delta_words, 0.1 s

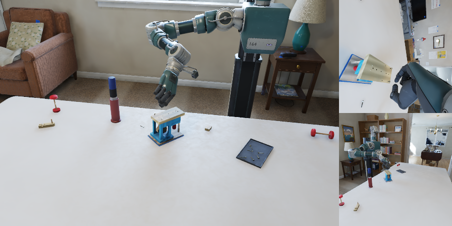R -38 521 939, -59 80 -10, 17 0 -99, 0, tips 17 36 106, 19 57 108, 6 44 74, -10 40 66, -22 39 59. Base. Camera 662, 1 51 86, 100 -1 0

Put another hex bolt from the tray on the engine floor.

R left 4 down 4 away 3 tipaway 1 ccw 7 tipright 2t501507496i501494496m500500497r500500498l501500497 B500500500
